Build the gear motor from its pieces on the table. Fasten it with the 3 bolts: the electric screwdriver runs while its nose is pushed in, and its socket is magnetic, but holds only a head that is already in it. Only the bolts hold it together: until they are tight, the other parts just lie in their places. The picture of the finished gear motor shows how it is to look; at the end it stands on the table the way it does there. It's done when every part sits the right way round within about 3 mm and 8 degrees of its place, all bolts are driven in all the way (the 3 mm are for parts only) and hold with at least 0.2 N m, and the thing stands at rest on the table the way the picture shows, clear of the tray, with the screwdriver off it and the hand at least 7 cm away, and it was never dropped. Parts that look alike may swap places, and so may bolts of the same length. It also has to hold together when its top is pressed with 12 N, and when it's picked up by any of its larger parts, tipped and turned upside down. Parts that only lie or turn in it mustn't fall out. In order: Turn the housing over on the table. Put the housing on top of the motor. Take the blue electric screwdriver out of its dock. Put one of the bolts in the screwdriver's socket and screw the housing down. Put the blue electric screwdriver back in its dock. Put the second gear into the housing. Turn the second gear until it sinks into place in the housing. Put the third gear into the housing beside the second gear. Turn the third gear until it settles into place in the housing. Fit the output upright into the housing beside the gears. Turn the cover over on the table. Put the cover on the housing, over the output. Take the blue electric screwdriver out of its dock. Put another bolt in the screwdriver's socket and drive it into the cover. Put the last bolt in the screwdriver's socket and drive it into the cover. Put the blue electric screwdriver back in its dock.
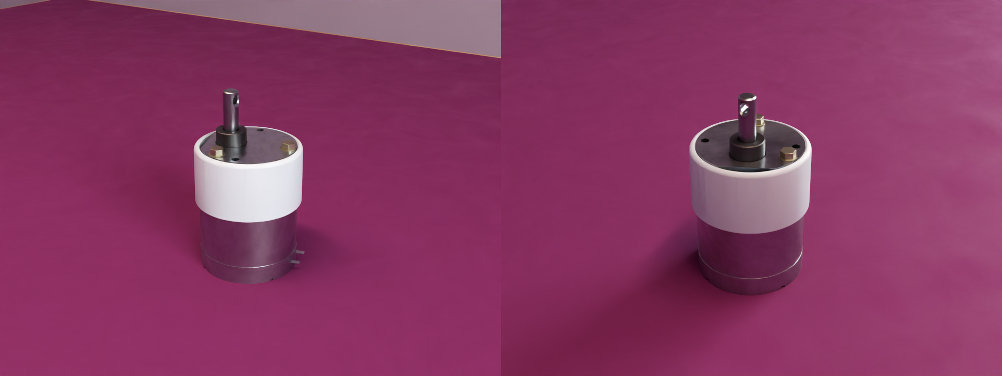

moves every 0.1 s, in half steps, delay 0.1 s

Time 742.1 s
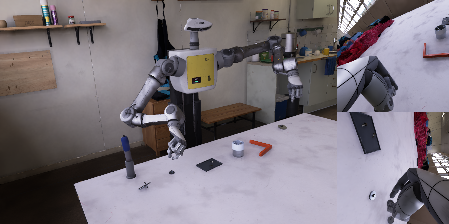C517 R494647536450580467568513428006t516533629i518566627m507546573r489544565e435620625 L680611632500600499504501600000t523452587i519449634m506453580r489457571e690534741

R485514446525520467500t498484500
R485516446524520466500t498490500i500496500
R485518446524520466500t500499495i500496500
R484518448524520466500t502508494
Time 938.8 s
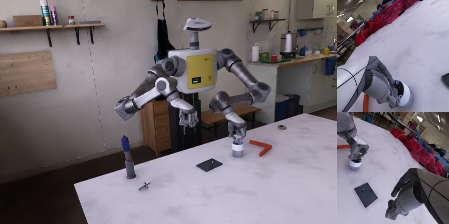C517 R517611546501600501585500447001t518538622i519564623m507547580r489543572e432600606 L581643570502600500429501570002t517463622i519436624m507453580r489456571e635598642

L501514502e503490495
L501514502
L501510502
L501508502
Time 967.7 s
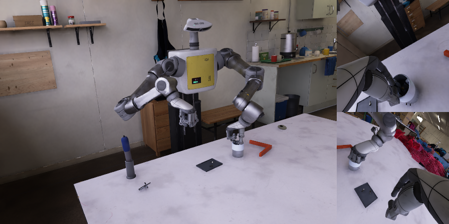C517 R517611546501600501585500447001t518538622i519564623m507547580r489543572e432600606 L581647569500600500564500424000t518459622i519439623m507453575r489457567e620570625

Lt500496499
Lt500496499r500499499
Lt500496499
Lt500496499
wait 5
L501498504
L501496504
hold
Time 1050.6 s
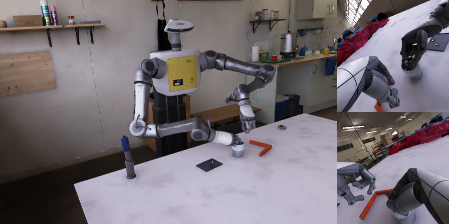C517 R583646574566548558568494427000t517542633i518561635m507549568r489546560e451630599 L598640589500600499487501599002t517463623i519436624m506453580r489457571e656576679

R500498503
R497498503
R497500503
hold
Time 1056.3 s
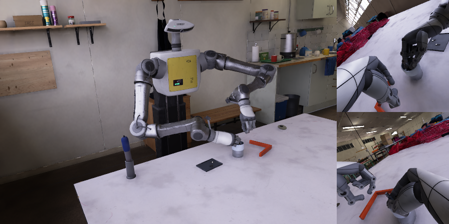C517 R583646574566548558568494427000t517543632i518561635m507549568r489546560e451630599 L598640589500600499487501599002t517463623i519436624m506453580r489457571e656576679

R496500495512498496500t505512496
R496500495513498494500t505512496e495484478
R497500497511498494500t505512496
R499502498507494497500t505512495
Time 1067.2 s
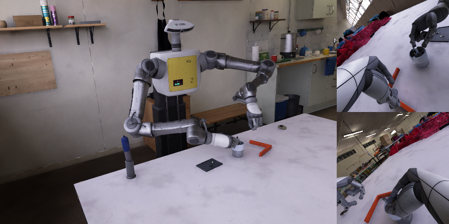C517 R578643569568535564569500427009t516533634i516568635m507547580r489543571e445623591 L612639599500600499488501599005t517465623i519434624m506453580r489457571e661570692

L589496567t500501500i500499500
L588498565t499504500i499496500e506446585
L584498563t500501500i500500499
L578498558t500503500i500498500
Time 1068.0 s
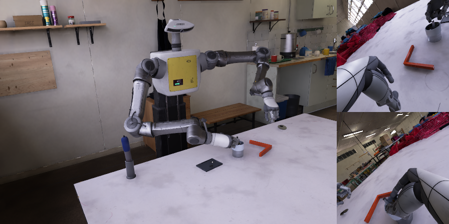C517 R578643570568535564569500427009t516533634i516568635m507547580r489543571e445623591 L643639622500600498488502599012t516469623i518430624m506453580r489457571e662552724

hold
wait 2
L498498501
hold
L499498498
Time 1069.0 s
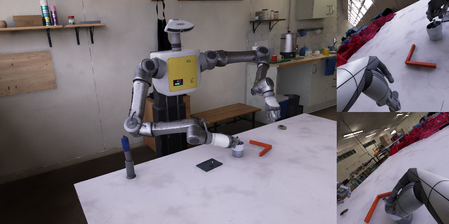C517 R578643569568535564569500427009t516533634i516568635m507547580r489543571e445623591 L645639621502600498489502599012t516469623i518430624m506453580r489457571e662551724

L514488460496506488500e500550487
L519482457496506488500e499554486
L523486458496506488500e496568488
L528482462496504488500e491574492
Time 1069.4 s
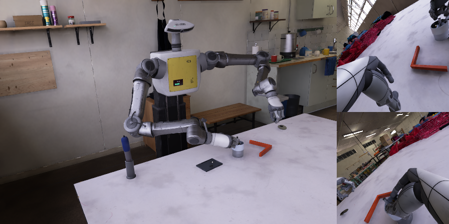C517 R578643570568535564569500427009t516533634i516568635m507547580r489543571e445623591 L649637613509600495493505600012t516469623i518430624m506453580r489457571e662560722

L536482471497502490500e486578496
L544486485498500491500e480584501
L554490500e475590507
L562494517502498496500e470592514
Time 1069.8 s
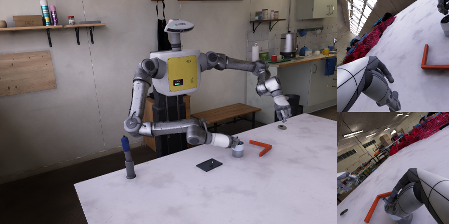C517 R578643569568535564569500427009t516533634i516568635m507547580r489543571e445622591 L657634606515599493496507600012t516469623i518430624m506453580r489457571e660575722

L566502534504496499500e464590519
L569510555505494503500e459586525
L569518573505494506500e454582532
L567526590505496506500e451576534
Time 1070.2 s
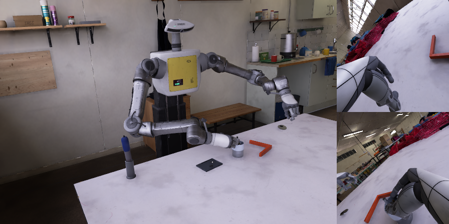C517 R578643569568535564569500427009t516533634i516568635m507547580r489543571e445622591 L671634612514599495493506600012t516469623i518430624m506453580r489457571e653592726

L560528600506496508500e449566536
L552532607505496509500e452558536
L544532606503496510500e454550535
L535532600502496509500e457542532
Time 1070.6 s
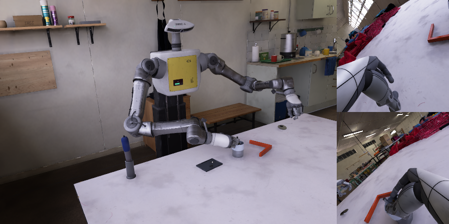C517 R578643570568535564569500427009t516533634i516568635m507547580r489543571e445622591 L684640633508600498490503600012t516469623i518430624m506453580r489457571e642607735

L526528592502496506500e463532527
L517522579502496506500e469524522
L509516559e478516515
L504508537503500503500
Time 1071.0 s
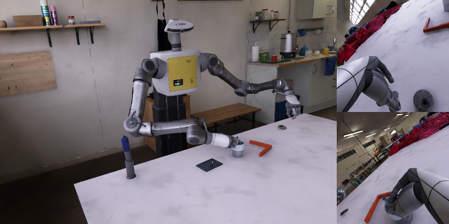C517 R578643570568535564569500427009t516533634i516568635m507547580r489543571e445622591 L690646652502600498488502599012t516469623i518430624m506453580r489457571e634614742

L501504517
hold
hold
L497496500
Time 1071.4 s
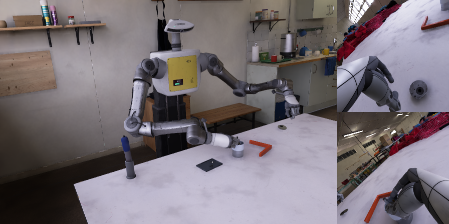C517 R578643569568535564569500427009t516533634i516568635m507547580r489543571e445622591 L691648657500600499488501599012t516469623i518430624m506453580r489457571e632614744

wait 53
Li499499500
Lt499503504i498494505
Lt497515510i498480511
Lt494530512i498471511
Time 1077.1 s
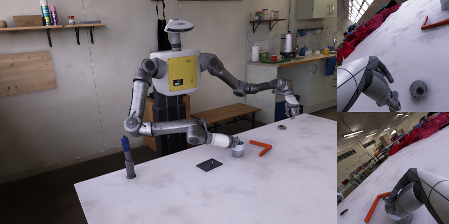C517 R578643569568535564569500427009t516533634i516568635m507547580r489543571e445622591 L691648657500600499488501599013t516470623i518428625m506453580r489457571e632614744

Lt494535506i499470505
Li501481501
Li501488498
Lt499506499
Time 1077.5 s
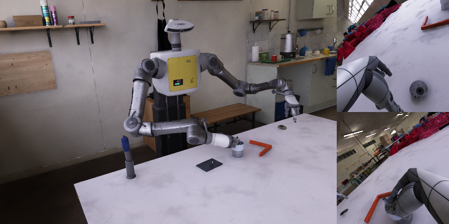C517 R578643569568535564569500427009t516533634i516568635m507547580r489543571e445622591 L691648657500600499488501599065t510505634i516393635m506453580r489457571e632614744

hold
hold
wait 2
L496498501500502500500t500499501i500501501
L494498502499508498500
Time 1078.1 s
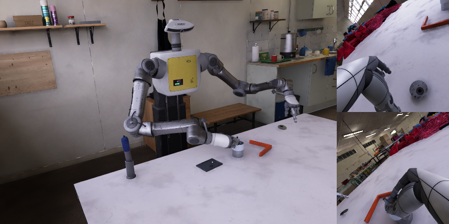C517 R578643569568535564569500427009t516533634i516568635m507547580r489543571e445622591 L691648657500600499488501599074t509510633i516388634m506453580r489457571e632614744

L491500502499520498500t501495501i500505501
L487504503500534500500t500492502i500511503m500500499e515490490
L483506501500546500500t500483504i500519503m501500497r500500497
L479508499500554500500t500471503i501529501m501500496
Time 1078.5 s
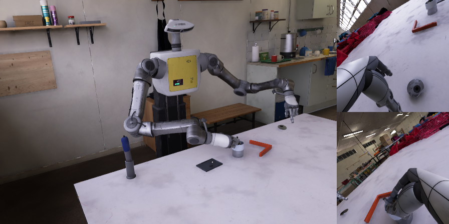C517 R578643570568535564569500427009t516533634i516568635m507547580r489543571e445622591 L689649657500600499506501600063t510505634i516398637m506453580r489457571e634613744

L474510500500560500500t499473502i501527500r500500497
L474510503500564500500t499471498i502526496m500500497r500500497
L476510502500564500500t499509497i499490497m499500504r500500503
L476508502501564502500t498514497i499480498m500501503r500500504
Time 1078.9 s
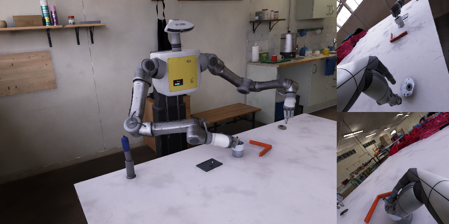C517 R578643569568535564569500427009t516533634i516568635m507547580r489543571e445622591 L684652658501600499547501588014t515472637i518431636m507453575r489457567e639609741

L477508500501560502500t501493498i499503500
L479508499501554502500t502485499i499513500m500499502
L483506501500544500500t502488499i500512499
L488502502500530500500t500502499i500497499
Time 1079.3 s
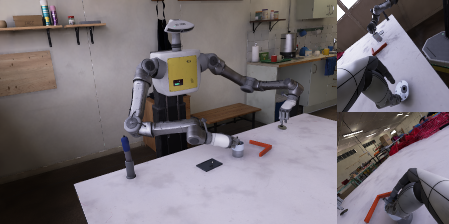C517 R578643569568535564569500427009t516533634i516568635m507547580r489543571e445622591 L680654658500600499578501562014t515471635i516428636m507454580r489457571e644605734

L491500502500516500500t499509499i500491499
L494498499500506500500t498511500i499489500
Lt498511500i499489500
Lt498511500i500488500
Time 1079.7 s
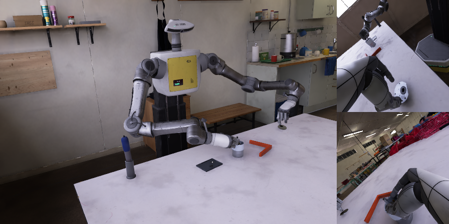C517 R578643570568535564569500427009t516533634i516568635m507547580r489543571e445622591 L680655658500600498585501553028t514480634i516419635m507453581r489457571e645604732

Lt498508500
hold
hold
hold
hold
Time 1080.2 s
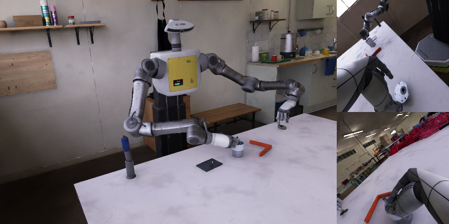C517 R578643569568535564569500427009t516533634i516568635m507547580r489543571e445622591 L680655658500600499585501553043t512490634i516409635m507453581r489457571e645604731

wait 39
L498504501500502503500
L498516501
L498524501498502504500
L498526501498500504500
L497516500498500504500
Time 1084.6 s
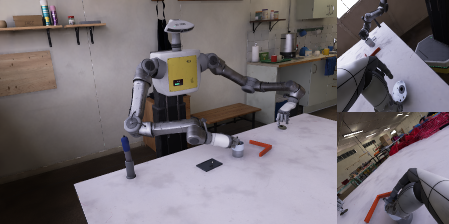C517 R578643569568535564569500427009t516533634i516568635m507547580r489543571e445622591 L680658658497600498585503552043t512490634i516409635m507453581r489457571e645605730

L497506500
hold
hold
hold
hold
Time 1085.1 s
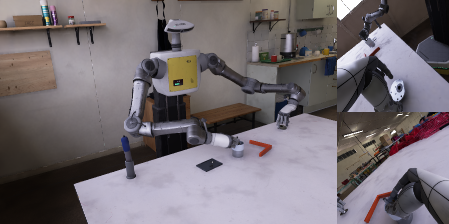C517 R578643569568535564569500427009t516533634i516568635m507547580r489543571e445622591 L679661658495600497585505552043t512490634i516409635m507453581r489457571e645606729

L498500501
L498504501
L498506501
L498504501
L498504501
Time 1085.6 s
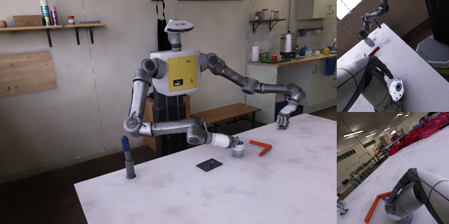C517 R578643569568535564569500427009t516533634i516568635m507547580r489543571e445622591 L680662658495600497585505552043t512490634i516409635m507453581r489457571e644607729

L498504501
L496506501
L496508501499500498500
L498498501500500500500
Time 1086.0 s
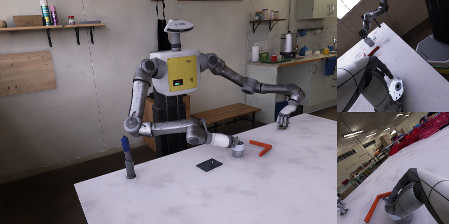C517 R578643570568535564569500427009t516533634i516568635m507547580r489543571e445622591 L680662658496600497585505553043t512490634i516409635m507453581r489457571e644607728

hold
hold
hold
hold
hold
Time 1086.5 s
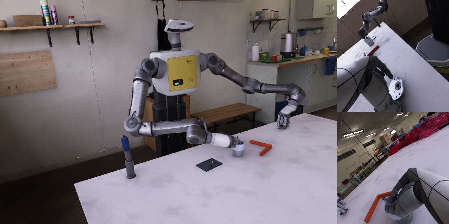C517 R578643569568535564569500427009t516533634i516568635m507547580r489543571e445622591 L680662658496600498585504553043t512490634i516409635m507453581r489457571e644607729

hold
Lt500499499i500501500
L496496501
Lt501496500i500503500
Lt501495500i500506500
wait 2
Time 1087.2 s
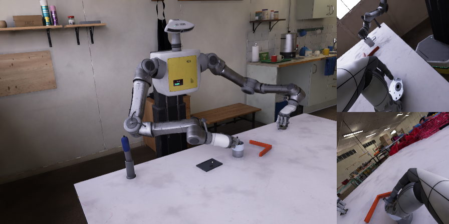C517 R578643569568535564569500427009t516533634i516568635m507547580r489543571e445622591 L680662658496600498585505552037t513486634i516413635m507453581r489457571e644607729

hold
hold
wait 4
Lt499503500
Lt499499500i500505500m500500499r500500499
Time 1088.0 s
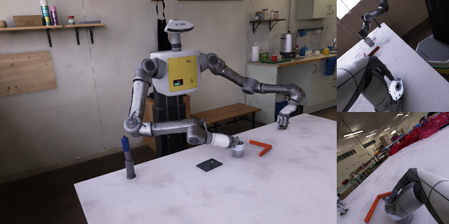C517 R578643569568535564569500427009t516533634i516568635m507547580r489543571e445622591 L680662658496600498585505552035t513485634i516415635m507453581r489457571e644607729

Lt500494500i501509499m500500496r500500497
Lt500488499i501513498
Lt500491499i500509499m500500497r500500497
Lt500490499i500509499m500500497r500500497
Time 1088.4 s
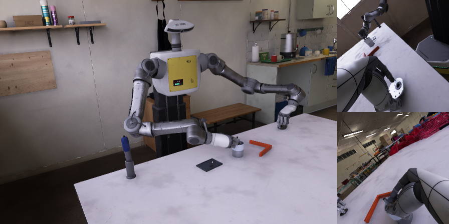C517 R578643569568535564569500427009t516533634i516568635m507547580r489543571e445622591 L680662658496600498585505552024t514479633i517425634m507453577r489456569e644607729

L497496503t500492499i501507499m500500497r500500497
L498496501t500491499i501509499m500500497r500500497
L498496501t500491499i501509499m500500497r500499497
L498496501t500495499m500500497r500499497
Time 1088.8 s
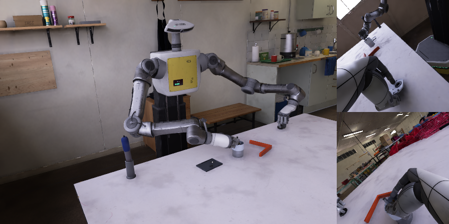C517 R578643569568535564569500427009t516533634i516568635m507547580r489543571e445622591 L680661658496600497585505552014t515472633i517429634m507453573r489456565e644607729

L498494501t499501501i500502500m500500497
L500492503m500500499r500499499
L498490501t500499500i500504499m500500501r500499501
L497490500t500495499i500505499
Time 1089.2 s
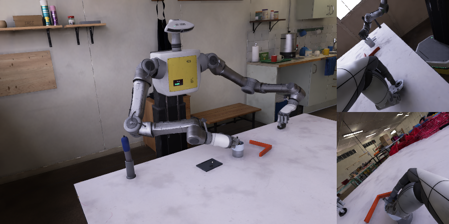C517 R579643569568535564569500427009t516533634i516568635m507547580r489543571e445622591 L680661658496600497585505553013t515472634i517431634m507453570r489455562e644606729

L497488500t500494499i500506499r500500501
L497486500t500494499i500506499m500499500
L497486500t500494499i501506499m500499499r500500499
L497488500t500493499i501507499m500499498r500499498
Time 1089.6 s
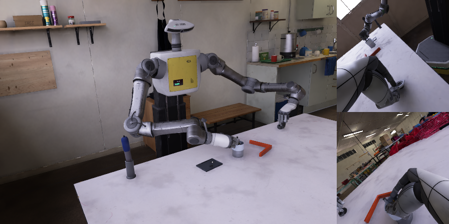C517 R578643569568535564569500427009t516533634i516568635m507547580r489543571e445622591 L680658658496600497585505552005t516466633i517437633m507452571r489455564e645606729

L498488501t500493499i501506499m500499498
L497488503t500494499i501507499m500500498r500499498
L497488503t500494499i501507498
L497490503t499495499i501507498m500500499
